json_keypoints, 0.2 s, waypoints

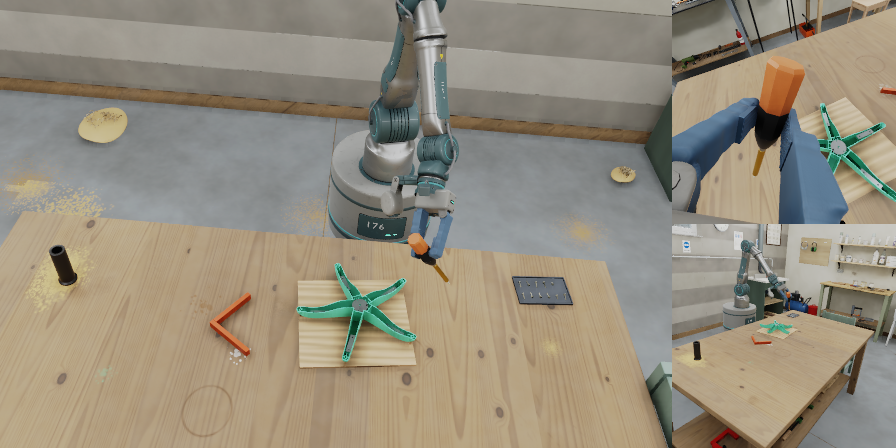R 544 56 272, 81 -13 -58, -41 -82 -40, 31. Base. Camera 1503 -129 1283, -71 -1 -70, -6 100 6
{"arm": {"points": [446.5, 71.4, 340.7, 554.0, 77.2, 281.9, 533.0, 35.5, 261.4]}, "base": [0.0, 0.0, 0.000]}

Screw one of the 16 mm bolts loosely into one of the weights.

{"arm": {"points": [449.3, 45.0, 338.2, 556.8, 27.3, 283.8, 535.7, -5.6, 268.8]}, "base": [0.0, 0.2, 0.000]}
